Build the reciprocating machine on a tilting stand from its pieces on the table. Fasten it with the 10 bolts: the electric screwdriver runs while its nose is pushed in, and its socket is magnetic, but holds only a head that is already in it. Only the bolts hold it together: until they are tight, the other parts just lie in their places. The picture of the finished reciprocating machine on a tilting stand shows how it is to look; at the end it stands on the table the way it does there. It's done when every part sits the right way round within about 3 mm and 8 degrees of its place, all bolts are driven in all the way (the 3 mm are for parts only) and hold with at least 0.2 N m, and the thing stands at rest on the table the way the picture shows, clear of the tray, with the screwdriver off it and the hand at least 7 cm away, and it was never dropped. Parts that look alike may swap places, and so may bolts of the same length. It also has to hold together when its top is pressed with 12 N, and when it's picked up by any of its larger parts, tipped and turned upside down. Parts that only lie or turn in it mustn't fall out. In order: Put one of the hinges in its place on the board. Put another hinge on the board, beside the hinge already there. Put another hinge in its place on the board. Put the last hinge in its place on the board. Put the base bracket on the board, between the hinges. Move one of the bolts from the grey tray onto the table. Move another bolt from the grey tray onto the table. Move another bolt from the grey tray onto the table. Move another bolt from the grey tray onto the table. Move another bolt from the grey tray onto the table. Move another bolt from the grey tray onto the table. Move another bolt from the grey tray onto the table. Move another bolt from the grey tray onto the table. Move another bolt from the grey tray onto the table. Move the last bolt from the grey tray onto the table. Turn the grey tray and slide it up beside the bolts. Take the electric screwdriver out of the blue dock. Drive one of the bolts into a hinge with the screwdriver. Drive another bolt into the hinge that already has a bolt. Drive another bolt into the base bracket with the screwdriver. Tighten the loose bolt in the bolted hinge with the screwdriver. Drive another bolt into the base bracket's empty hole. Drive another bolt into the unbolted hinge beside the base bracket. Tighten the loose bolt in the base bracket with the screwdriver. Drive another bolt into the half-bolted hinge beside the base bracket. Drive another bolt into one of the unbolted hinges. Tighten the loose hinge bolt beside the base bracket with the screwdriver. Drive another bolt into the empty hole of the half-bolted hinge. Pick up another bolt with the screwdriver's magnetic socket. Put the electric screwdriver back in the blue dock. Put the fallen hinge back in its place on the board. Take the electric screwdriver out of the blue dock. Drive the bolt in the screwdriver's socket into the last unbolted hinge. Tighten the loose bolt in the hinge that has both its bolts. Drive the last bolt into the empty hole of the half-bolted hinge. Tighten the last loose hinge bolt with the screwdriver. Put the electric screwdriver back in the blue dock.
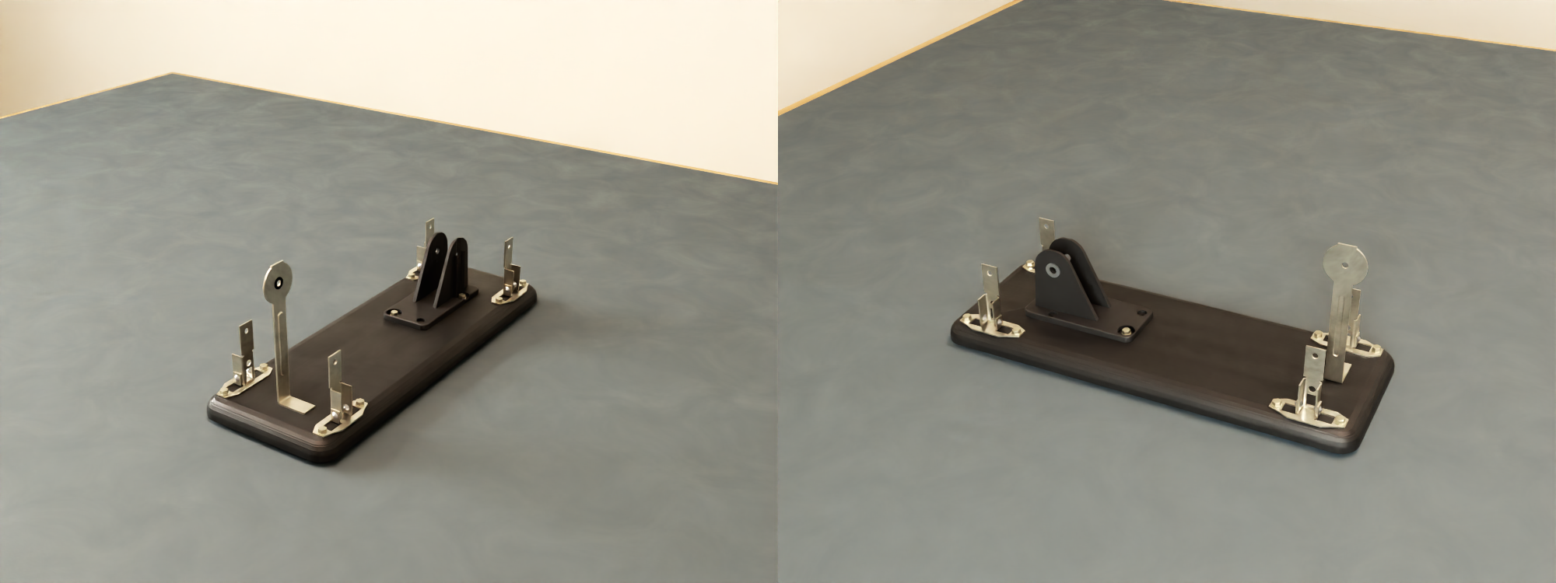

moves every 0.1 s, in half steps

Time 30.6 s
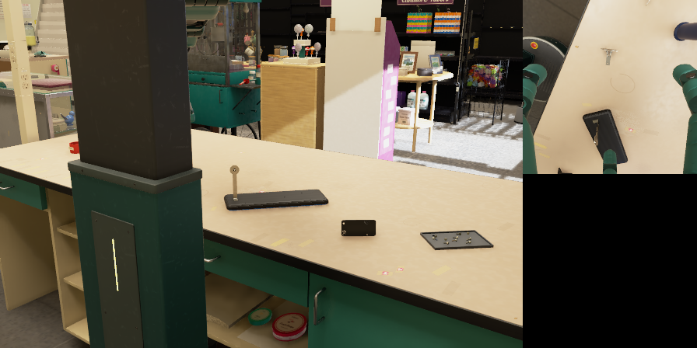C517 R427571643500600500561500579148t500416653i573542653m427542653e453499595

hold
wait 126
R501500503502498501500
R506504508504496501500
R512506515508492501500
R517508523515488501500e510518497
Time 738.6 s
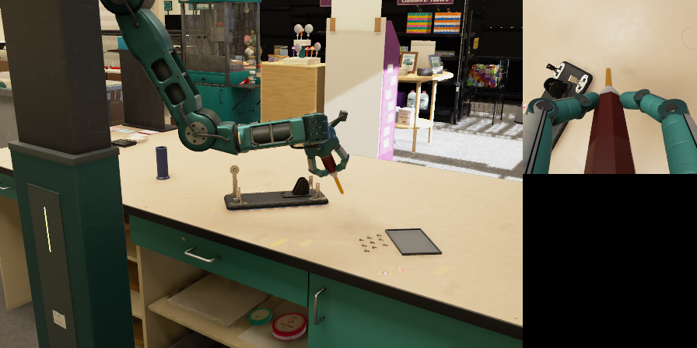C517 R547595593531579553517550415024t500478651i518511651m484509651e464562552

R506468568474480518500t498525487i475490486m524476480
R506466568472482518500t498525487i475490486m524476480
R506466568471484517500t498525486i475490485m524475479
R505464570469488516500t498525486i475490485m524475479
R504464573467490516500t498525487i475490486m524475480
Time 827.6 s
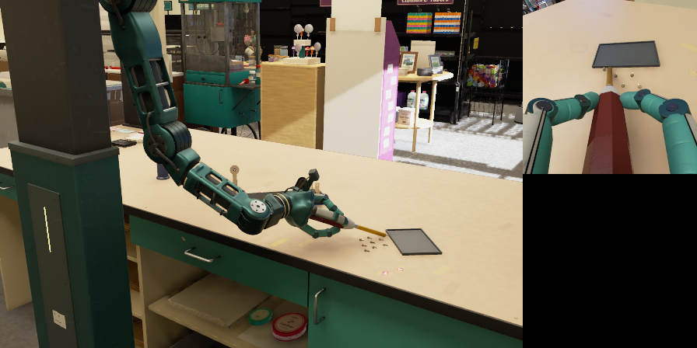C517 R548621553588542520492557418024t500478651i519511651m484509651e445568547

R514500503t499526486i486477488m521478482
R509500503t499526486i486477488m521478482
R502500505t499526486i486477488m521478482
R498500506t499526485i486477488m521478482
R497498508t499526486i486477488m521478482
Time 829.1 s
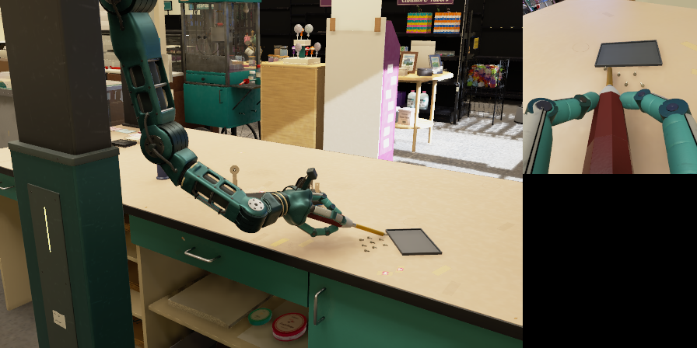C517 R545621555588542520491557418024t500478651i519511651m484509651e443568549

R474500514t499526486i486477488m521478482
Rt499526486i486477488m521478482
R497498501t499526486i486477488m521478482
Rt499526486i486477488m521478482
Rt499526486i486477488m521478482
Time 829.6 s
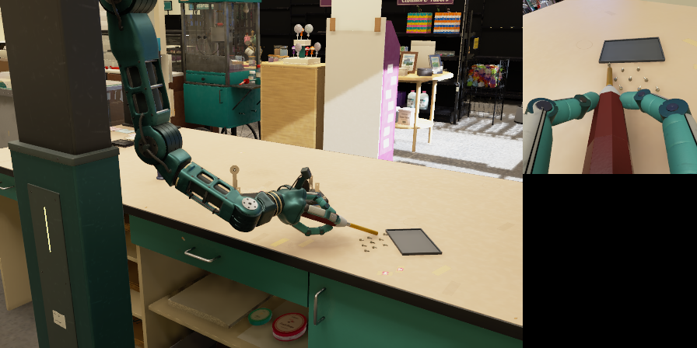C517 R543621556588542520491557418024t500478651i519511651m484509651e439569550

Rt499526486i486477488m521478482
Rt499526486i486477488m521478482
Rt499526486i486477488m521478482
Rt499526486i486477488m521478482
Rt499526486i486477488m521478482
Rt499526486i486477488m521478482
Rt499526486i486477488m521478482
Rt499526486i486477488m521478482
Rt499526486i486477488m521478482
Rt499526486i486477488m521478482
Rt499526485i486477488m521478482
Rt499526485i486477488m521478482
Rt499526486i486477488m521478482
Rt499526486i486477488m521478482
Rt499526486i486477488m521478482
Rt499526486i486477488m521478482
Rt499526486i486477488m521478482
Rt499526486i486477488m521478482
Rt499526486i486477488m521478482
Rt499526486i486477488m521478482
Rt499526486i486477488m521478482
Rt499526486i486477488m521478482
Rt499526486i485477488m521478482
Rt499526486i485477488m521478482
Rt499526486i486477488m521478482
Rt499526486i486477488m521478482
Rt499526486i485477488m521478482
Rt499526486i485477488m521478482
Rt499526486i485477488m521478482
Rt499526486i485477488m521478482
Rt499526486i485477488m521478482
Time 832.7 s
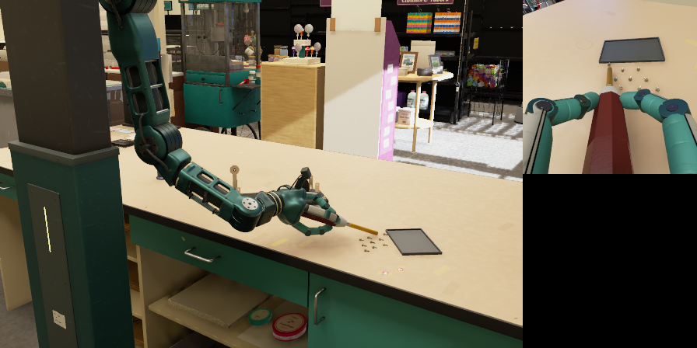C517 R543621556588542520492557418024t500478651i519511651m484509651e439569550

R499498504500502500500t499526486i485477488m521478482
R495500513504510501500t499526486i485477488m521478482
R491502525508518501500t499526486i485477488m521478482
R490502528508522501500t499526486i485477488m521478482
R489502524508520501500t499526486i485477488m521478482
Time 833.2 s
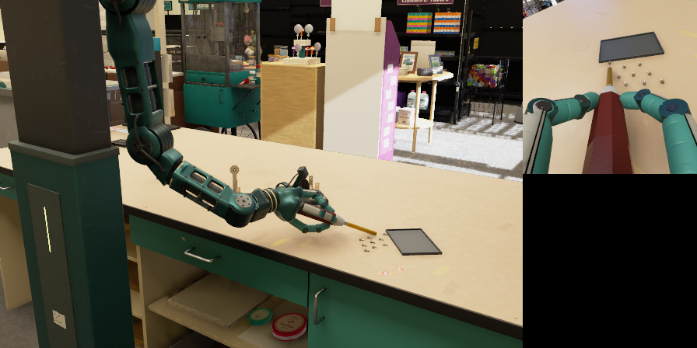C517 R542621561590542510480560423024t500478651i519511651m484509651e434570553

R493502513t499526486i485477488m521478482
R499504502t499526486i485477488m520478482
R504502499500500500500t499526486i485477488m520478482
R506500500t499526485i485477488m520478482
R506500500t499526486i485477488m520478482
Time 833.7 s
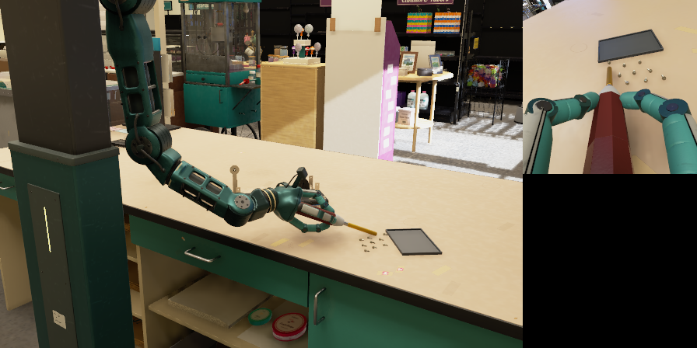C517 R542622561590542508478562424024t500478651i519511651m484509651e433570554

R506500502t499526486i485477488m520478482
R502498501t499526486i485477488m520478482
Rt499526486i485477488m520478482
Rt499526486i485477488m521478482
Rt499526486i485477488m521478482
Rt499526486i485477488m521478482
Rt499526486i485477488m521478482
Rt499526486i485477488m521478482
Rt499526486i485477488m520478482
Rt499526486i485477488m520478482
Rt499526486i485477488m521478482
Rt499526486i485477488m521478482
Rt499526486i485477488m521478482
Rt499526486i485477488m520478482
Rt499526486i485477488m520478482
Rt499526486i485477488m520478482
Rt499526486i485477488m520478482
Rt499526486i485477488m520478482
Rt499526486i485477488m520478482
Rt499526486i485477488m520478482
Rt499526486i485477488m520478482
Rt499526486i485477488m520478482
Rt499526486i485477488m520478482
Rt499526486i485477488m520478482
Rt499526486i485477488m520478482
Rt499526486i485477488m520478482
Rt499526486i485477488m520478482
Rt499526486i485477488m520478482
Rt499526486i485477488m520478482
Rt499526486i485477488m520478482
Rt499526486i485477488m520478482
Rt499526486i485477488m520478482
Rt499526486i485477488m520478482
Rt499526486i485477488m520478482
Rt499526486i485477488m520478482
R500500500t499526486i485477488m520478482
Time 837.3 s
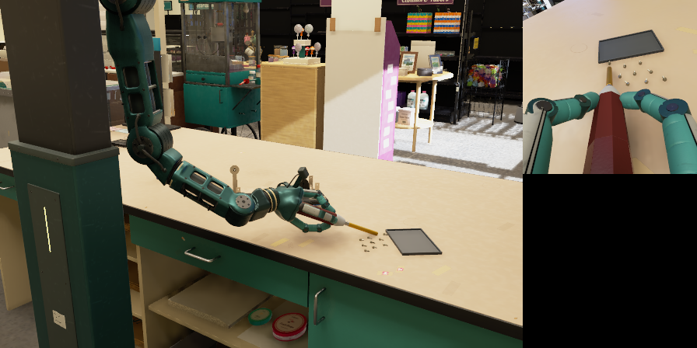C517 R543622562590542508478562424024t500478651i519511651m484509651e434570554

R506500500t499526486i485477488m520478482
R511500500t499526486i485477488m520478482
R513500500t499526486i485477488m520478482
R512498502t499526486i485477488m520478482
R510498501t499526486i485477488m520478482
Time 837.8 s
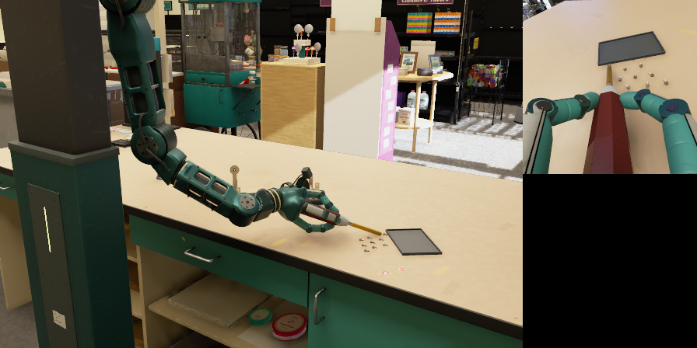C517 R545622562590542508478562424024t500478651i519511651m484509651e437570553

R508500501t499526486i485477488m520478482
R506500500t499526486i485477488m520478482
R506498500t499526486i485477488m520478482
R506498500t499526486i485477488m520478482
R506500500t499526486i485477488m520478482
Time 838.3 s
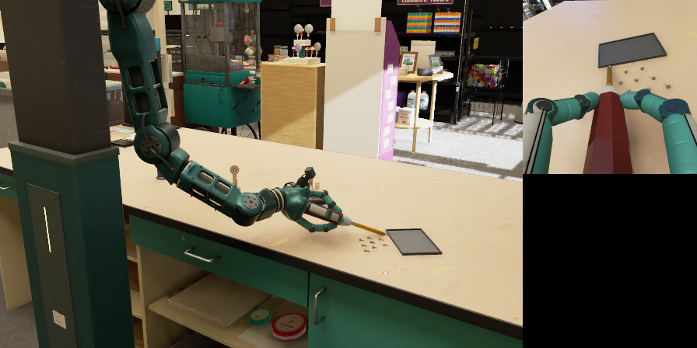C517 R547622562590542508478562424024t500479651i519511651m484509651e438569553

Rt499526486i485477488m520478483
Rt499526486i485477488m520478483
R500500500t499526486i485477488m520478483
R494500498t499526486i485477488m520478483
R494500498512504502500t499526486i485477488m520478483
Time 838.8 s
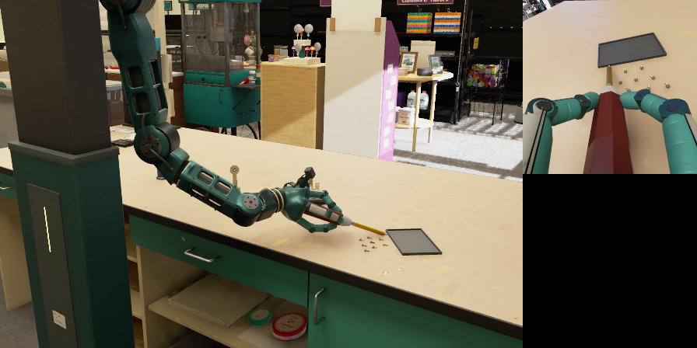C517 R547622562590542508478562424024t500478651i519511651m484509651e438569553

R496500501525510502500t499526486i485477488m520478483
R497498501529512502500t499526486i485477488m520478483
R497498501528512504500t499526486i485477488m520478483
R500498500518508502500t499526486i485477488m520478483
R504500501t499526486i485477488m520478483
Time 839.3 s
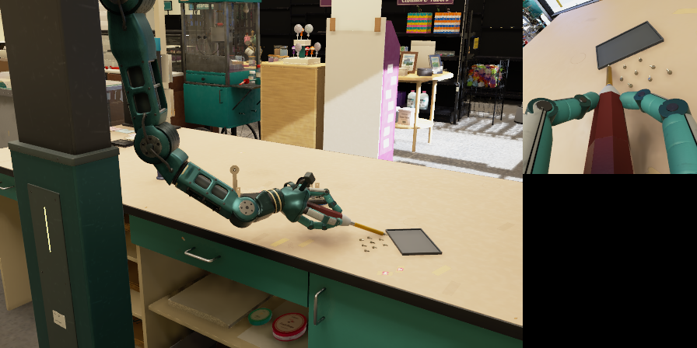C517 R546622562590542509471576442024t500478651i519511651m484509651e438569554

R506500500t499526486i485477488m520478483
R508498501t499526486i485477488m520478483
Rt499526486i485477488m520478483
Rt499526486i485477488m520478483
Rt499526486i485477488m520478483
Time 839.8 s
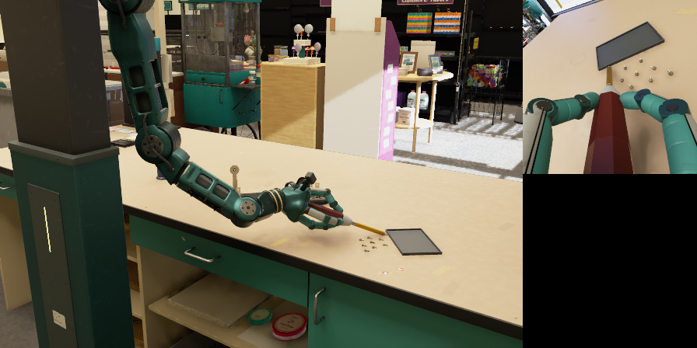C517 R547622562590542509471576442024t500479651i519511651m484509651e439569553

R500498500t499526486i485477488m520478483
R494494500494498500500t499526486i485477488m520478483
R488492498485494499500t499526486i485477488m520478483
R484494498479492499500t499526486i485477488m520478483
R484496498477490498500t499526486i485477488m520478483
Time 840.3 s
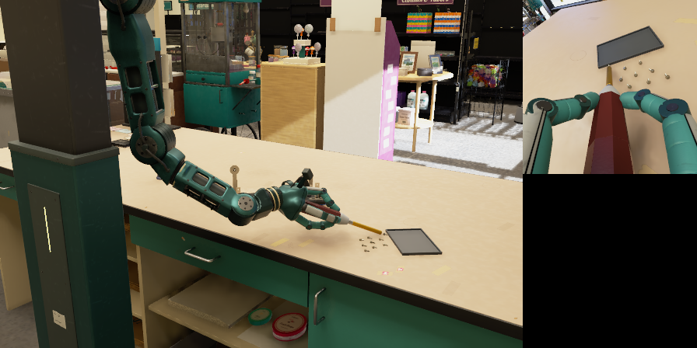C517 R545621562590542508474569432024t500479651i519511651m484509651e436570554

R485496499479490499500t499526486i485477488m520478483
R490498499482492498500t499526486i485477488m520478483
Rt499526486i485477488m520478483
R498500499496498501500t499526486i485477488m520478483
Rt499526486i485477488m520478483
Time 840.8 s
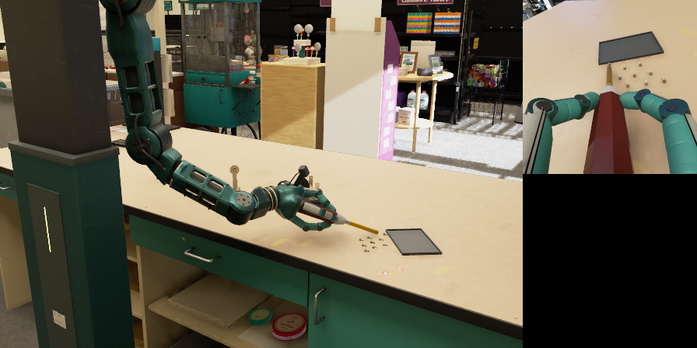C517 R543621561590542508478561424024t500479651i519511651m484509651e433570554

Rt499526486i485477488m520478483
Rt499526486i485477488m520478483
Rt499526486i485477488m520478483
Rt499526486i485477488m520478483
Rt499526486i485477488m520478483
Rt499526486i485477488m520478483
Rt499526486i485477488m520478483
Rt499526486i485477488m520478483
Rt499526486i485477488m520478483
Rt499526486i485477488m520478483
Rt499526486i485477488m520478483
Rt499526486i485477488m520478483
Rt499526486i485477488m520478483
Rt499526486i485477488m520478483
Rt499526486i485477488m520478483
Rt499526486i485477488m520478483
Rt499526486i485477488m520478483
Rt499526486i485477488m520478483
Rt499526486i485477488m520478483
Rt499526486i485477488m520478483
Rt499526486i485477488m520478483
Rt499526486i485477488m520478483
Rt499526486i485477488m520478483
Rt499526486i485477488m520478483
Rt499526486i485477488m520478483
Rt499526486i485477488m520478483
Rt499526486i485477488m520478483
Rt499526486i485477488m520478483
Rt499526486i485477488m520478483
Rt499526486i485477488m520478483
Rt499526486i485477488m520478483
Rt499526486i485477488m520478483
R498498499492496499500t499526486i485477488m520478483
R497498497479490499500t499526486i485477488m520478483
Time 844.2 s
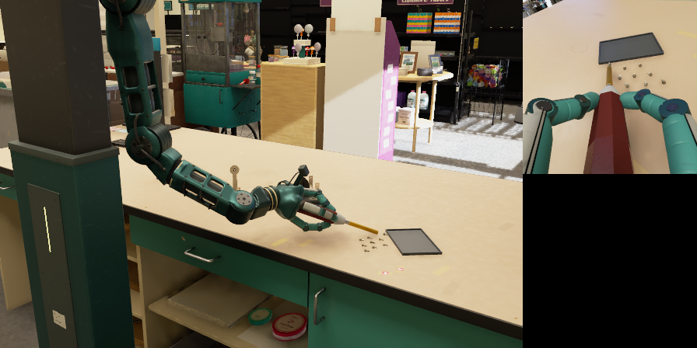C517 R543621561590542508480558421024t500479651i519511651m484509651e433570554

R496498494473486499500t499526486i485477488m520478483
R494500492471486498500t499526486i485477488m520478483
R496500494471486498500t499526486i485477488m520478483
R496500494473486499500t499526486i485477488m520478483
R499500497481490500500t499526486i485477488m520478483
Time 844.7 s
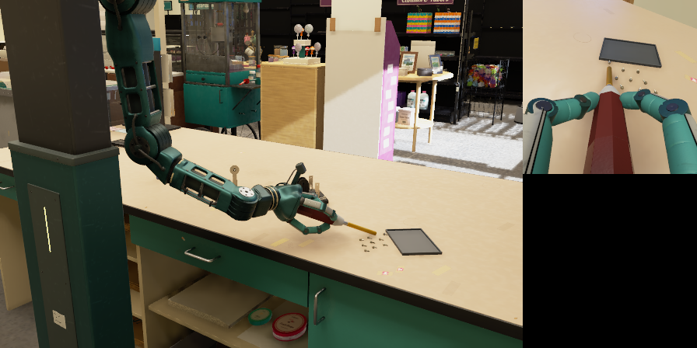C517 R542621560590543509492536407024t500479651i519511651m484509651e433570554

R501502498491496501500t499526486i485477488m520478483
R504502501t499526486i485477488m520478483
R506502502500500500500t499526486i485477488m520478483
R506500500t499526486i485477488m520478483
R506500500t499526486i485477488m520478483
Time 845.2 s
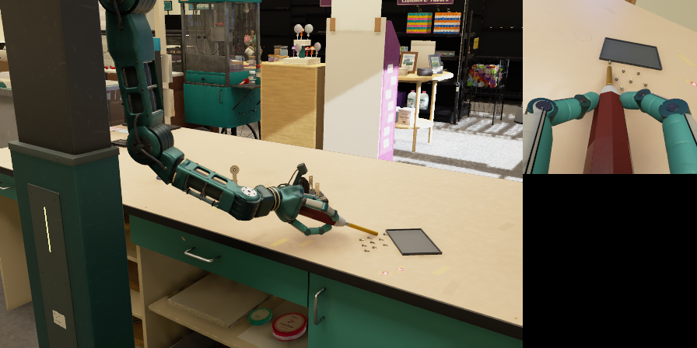C517 R543622560590543509493534406024t500478651i519511651m484509651e434570553

Rt499526486i485477488m520478483
Rt499526486i485477488m520478483
Rt499526486i485477488m520478483
Rt499526486i485477488m520478483
Rt499526486i485477488m520478483
Rt499526486i485477488m520478483
Rt499526486i485477488m520478483
Rt499526486i485477488m520478483
Rt499526486i485477488m520478483
Rt499526486i485477488m520478483
Rt499526486i485477488m520478483
Rt499526486i485477488m520478483
Rt499526486i485477488m520478483
Rt499526486i485477488m520478483
Rt499526486i485477488m520478483
Rt499526486i485477488m520478483
Rt499526486i485477488m520478483
Rt499526486i485477488m520478483
Rt499526486i485477488m520478483
Rt499526486i485477488m520478483
Rt499526486i485477488m520478483
Rt499526486i485477488m520478483
Rt499526486i485477488m520478483
Rt499526486i485477488m520478483
Rt499526486i485477488m520478483
Rt499526486i485477488m520478483
Rt499526486i485477488m520478483
Rt499526486i485477488m520478483
Rt499526486i485477488m520478483
Rt499526486i485477488m520478483
Rt499526486i485477488m520478483
Rt499526486i485477488m520478483
Rt499526486i485477488m520478483
Rt499526486i485477488m520478483
Rt499526486i485477488m520478483
Rt499526486i485477488m520478483
R500498500t499526486i485477488m520478483
R506498500t499526486i485477488m520478483
R510500501t499526486i485477488m520478483
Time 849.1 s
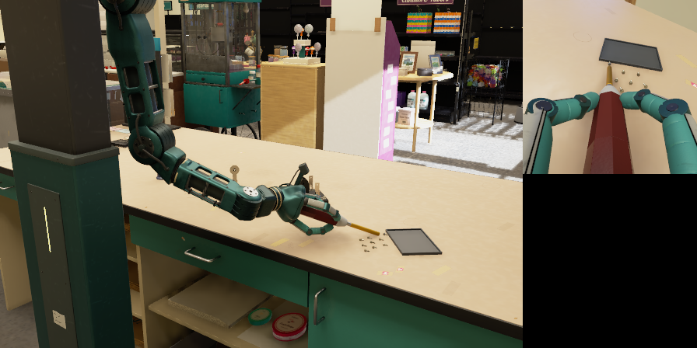C517 R544622560590543509493534406024t500478651i519511651m484509651e435570553

R512500502t499526486i485477488m520478483
R512498502t499526486i484477488m520478483
R510498501t499526486i485477488m520478483
R508500501t499526486i485477488m520478483
R506500500t499526486i485477488m520478483
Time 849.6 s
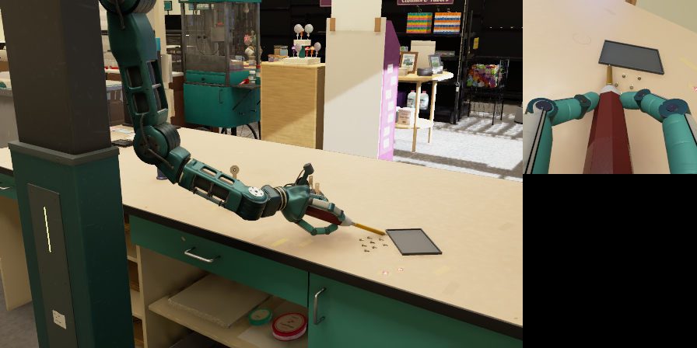C517 R547622561590543509493534406024t500478651i519511651m484509651e438569552

R504498499t499526486i485477488m520478483
R504498499t499526486i485477488m520478483
Rt499526486i485477488m520478483
Rt499526486i485477488m520478483
Rt499526486i485477488m520478483
R498500499t499526486i485477488m520478483
R494500500496498501500t499526486i485477488m520478483
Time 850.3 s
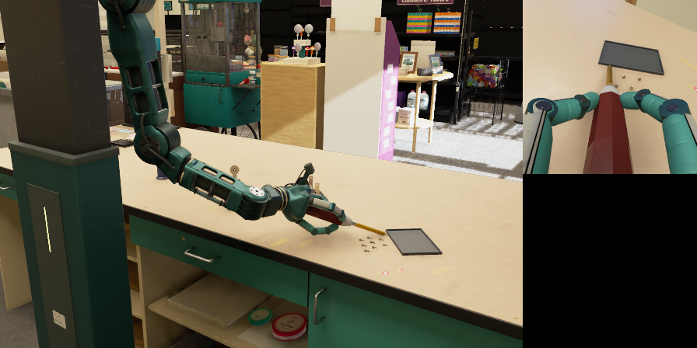C517 R547622560590543509493534406024t500478651i519511651m484509651e439569552

R494498498485494499500t499526486i484477488m520478483
R496498499475490498500t499526486i484477488m520478483
R496500499469488498500t499526486i484477488m520478483
R497498501473490499500t499526486i485477488m520478483
R502498501485494499500t499526486i485477488m520478484
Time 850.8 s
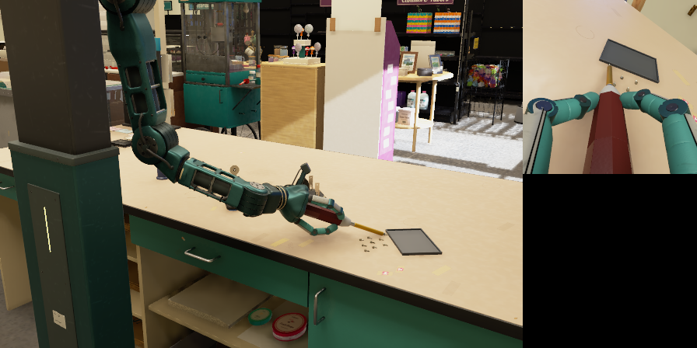C517 R546622560590543507501514401024t500478651i518511651m484509651e437570553

R506500502t499526486i484477488m520478484
R508500501t499526486i484477488m520478483
Rt499526486i484477488m520478483
R504498499t499526486i485477488m520478483
Rt499526486i485477488m520478483
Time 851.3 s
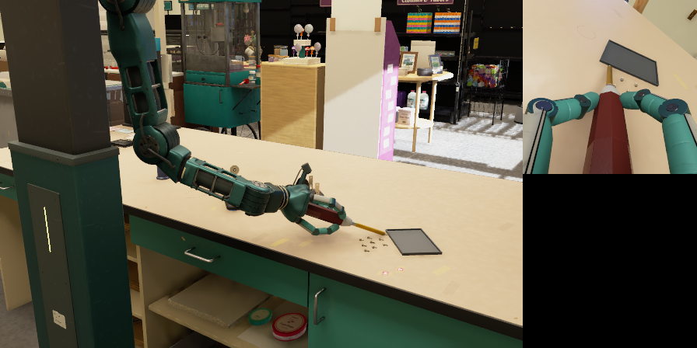C517 R547622561590543507502512401024t500479651i518511651m484509651e438569552

R500498500t499526486i485477488m520478483
R498496499502500501500t499526486i485477488m520478483
R492494499508504501500t499526486i485477488m520478483
R484492498516508502500t499526486i485477488m520478483
R480494497521508501500t499526486i485477488m520478483
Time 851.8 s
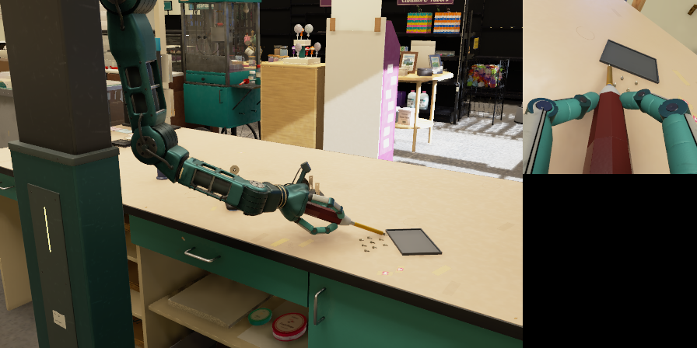C517 R546621560590543507499518402024t500478651i518511651m484509651e436570553

R484494498523508502500t499526486i485477488m520478483
R487498500520508503500t499526486i485477488m520478483
R494500500516508502500t499526486i485477488m520478483
Rt499526486i485477488m520478483
R498498499t499526486i485477488m520478483
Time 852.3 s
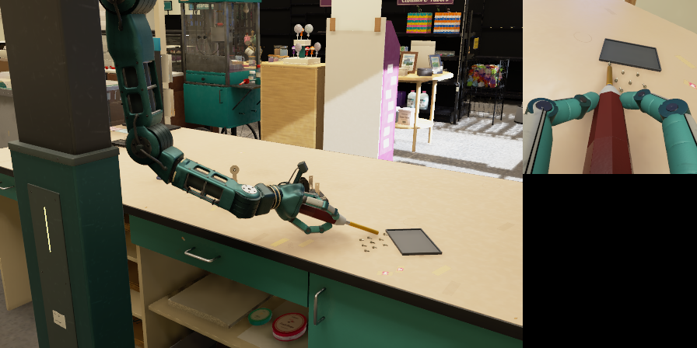C517 R543621560590543509493534406024t500478651i518511651m484509651e434570553

Rt499526486i485477488m520478483
Rt499526486i485477488m520478483
Rt499526486i485477488m520478483
Rt499526486i485477488m520478483
Rt499526486i485477488m520478483
Rt499526486i485477488m520478483
Rt499526486i485477488m520478483
Rt499526486i485477488m520478483
Rt499526486i485477488m520478483
Rt499526486i484477488m520478483
Rt499526486i484477488m520478483
Rt499526486i485477488m520478483
Rt499526486i485477488m520478483
Rt499526486i484477488m520478483
Rt499526486i484477488m520478483
Rt499526486i484477488m520478483
Rt499526486i484477487m520478483
Rt499526486i484477487m520478483
Rt499526486i484477487m520478483
Rt499526486i484477487m520478483
Rt499526486i484477487m520478483
Rt499526486i484477487m520478483
Rt499526486i484477487m520478483
Rt499526486i484477487m520478483
Rt499526486i484477487m520478483
Rt499526486i484477487m520478483
Rt499526486i484477487m520478483
Rt499526486i484477487m520478483
Rt499526486i484477487m520478483
Rt499526486i484477487m520478483
Rt499526486i484477487m520478483
Rt499526486i484477487m520478483
R500498500502500501500t499526486i484477487m520478483
R497500497510500501500t499526486i484477487m520478483
